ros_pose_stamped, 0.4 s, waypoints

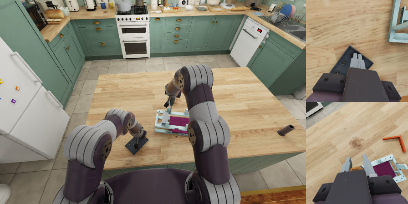R 627 -205 263, 58 -25 -78, -42 -91 -1, 35. L 455 40 19, 25 -10 -96, -34 -94 1, 2. Base. Camera 19 -7 916, 64 -6 -76, -9 -100 0
right_pose: {position: {x: 0.6271, y: -0.2054, z: 0.2633}, orientation: {x: 0.921, y: -0.202, z: 0.327, w: 0.066}}
right_gripper: {position: 0.0354}
left_pose: {position: {x: 0.4549, y: 0.0402, z: 0.0185}, orientation: {x: 0.976, y: -0.172, z: 0.133, w: 0.027}}
left_gripper: {position: 0.0018}
base: {forward: 0.0000, left: 0.0000, turn_left: 0.000}

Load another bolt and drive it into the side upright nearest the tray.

right_pose: {position: {x: 0.6267, y: -0.2052, z: 0.2600}, orientation: {x: 0.920, y: -0.208, z: 0.324, w: 0.067}}
right_gripper: {position: 0.0257}
left_pose: {position: {x: 0.4549, y: 0.0401, z: 0.0186}, orientation: {x: 0.976, y: -0.173, z: 0.133, w: 0.023}}
left_gripper: {position: 0.0000}
base: {forward: 0.0000, left: 0.0002, turn_left: 0.000}
